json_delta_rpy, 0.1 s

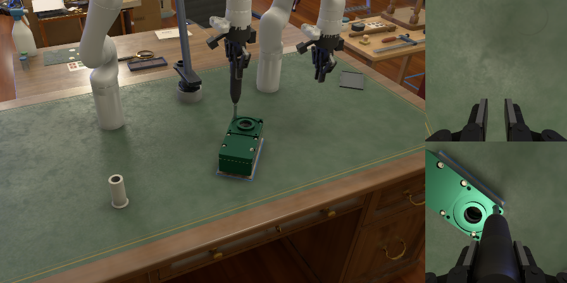R 329 36 270, 0 0 -100, -100 0 0, 35. L 385 318 221, 0 0 -100, -99 16 0, 17. Camera 1319 -482 829, -73 32 -60, 40 91 0

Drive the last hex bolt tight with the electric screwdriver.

{"right": {"position": {"x": 1.4, "y": -0.6, "z": 6.9}, "grip": 0.30}}
